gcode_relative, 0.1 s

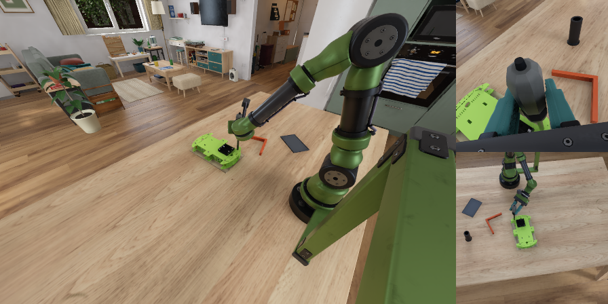R 394 -20 184, 58 -65 -49, -74 -67 1, 36. Camera 37 439 553, 50 -54 -67, -73 -68 0

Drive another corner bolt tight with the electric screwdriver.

G91 G1 X-0.2 Y-0.2 Z2.2 A0.0 B0.0 C0.2 S0.0
